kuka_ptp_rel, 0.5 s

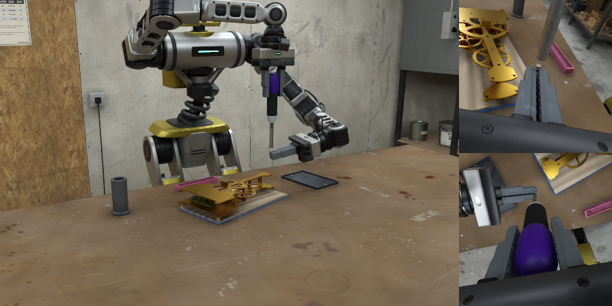R joints 114 4 -104 74 -64 86 66, 457 35 276, 1 0 -100, 0 -100 0, 34. L joints 35 26 -38 70 -62 78 -89, 456 45 94, -17 -96 -21, -98 17 0, 2. Torso joints 383. Base. Camera 1575 -684 450, -86 45 -25, 46 89 -1

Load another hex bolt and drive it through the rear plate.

R: PTP_REL {A1 -1.26, A2 0.25, A3 -0.82, A4 1.08, A5 -1.04, A6 -1.59, A7 0.50}
R: GRIP(0.0)
L: GRIP(3.2)
